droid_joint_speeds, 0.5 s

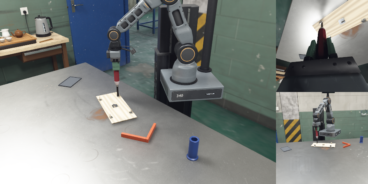R joints 95 13 117 0 49 -1, 26 -384 963, -1 0 -100, 100 -5 -1, 28. Torso joints 480. Base. Camera 1313 -375 1477, -88 8 -47, 9 100 -2

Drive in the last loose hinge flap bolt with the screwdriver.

[0.00, 0.03, 0.01, 0.00, -0.04, 0.00, 1.00, 0.000, 0.000, 0.000, 0.000]
